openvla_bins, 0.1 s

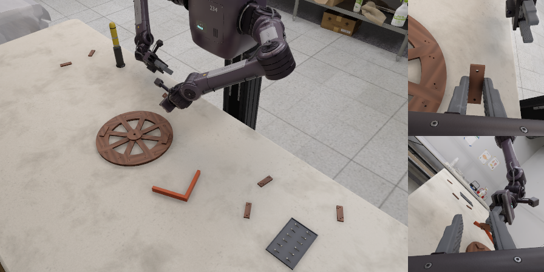R -163 -292 1499, 61 46 -64, -54 -34 -77, 35. L -142 -151 1374, -31 -8 95, 66 -74 15, 19. Base. Camera 1739, -1 -71 -70

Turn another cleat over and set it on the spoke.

128 115 141 132 125 135 82 125 133 131 108 134 130 0 128 128 128
